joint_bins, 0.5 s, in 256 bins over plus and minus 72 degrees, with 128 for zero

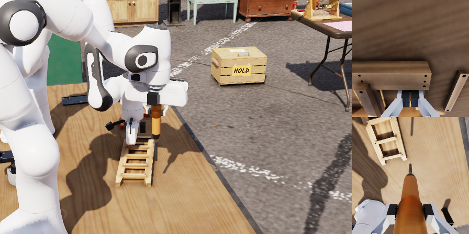R joints 11 -18 14 143 6 54 -39, 450 -169 296, 0 1 -100, 87 -49 0, 34. L joints 22 22 7 147 -13 11 24, 431 135 27, 0 -1 -100, 28 96 -1, 2. Camera 111 -1511 940, 26 86 -43, 96 -28 2

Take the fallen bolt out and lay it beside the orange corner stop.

128 128 128 128 128 128 128 0 126 124 130 129 130 131 126 1
